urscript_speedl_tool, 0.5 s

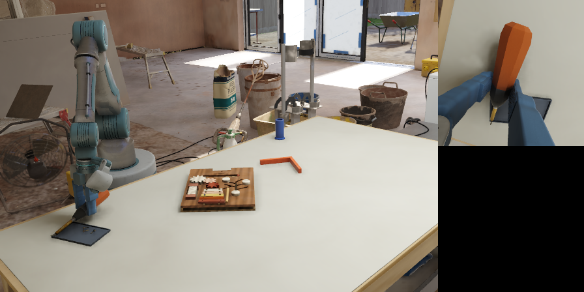R -443 679 1349, -5 100 -7, 82 0 -57, 33. Base. Camera 713, -2 34 94, 100 5 0

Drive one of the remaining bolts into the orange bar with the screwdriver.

speedl(in_tool([-0.012, 0.006, -0.070, 0.00, 0.24, 0.01]), a=5)
rq_move(200)
set_base([0.000, 0.000, 0.000])
